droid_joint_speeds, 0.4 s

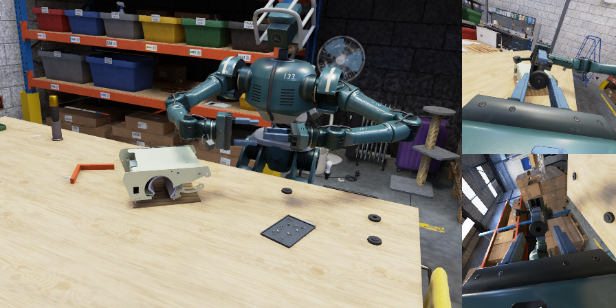R joints 72 19 -73 64 -20 69 4, 495 70 229, -37 93 1, -4 -1 -100, 58. L joints 60 65 -70 113 -8 23 -94, 480 109 230, 36 -93 1, -93 -36 5, 38. Torso joints 297. Base. Camera 1585 458 579, -86 -37 -35, -41 91 6

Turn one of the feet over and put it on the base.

[0.00, -0.01, 0.00, 0.01, 0.00, -0.02, 0.00, 0.48, 0.00, 0.00, 0.00, 0.00, 0.00, 0.00, 0.00, 0.75, 0.000, 0.000, 0.000, 0.000]
